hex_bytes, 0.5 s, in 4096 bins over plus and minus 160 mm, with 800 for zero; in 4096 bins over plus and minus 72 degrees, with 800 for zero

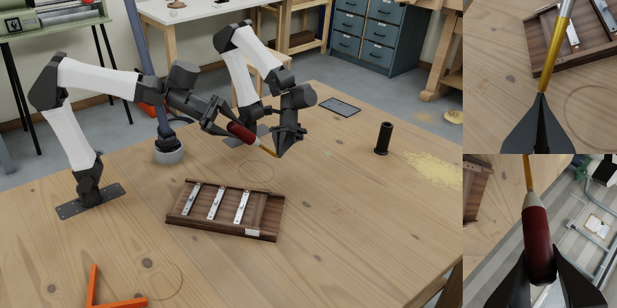R 8 545 885, 89 35 -30, 46 -68 57, 35. L 132 676 958, -7 72 -69, -74 42 52, 2. Camera 782, -1 58 82, 100 2 0

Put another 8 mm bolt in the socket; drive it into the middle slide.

8018007FF80080080099E80E8067EE80E80A806C62
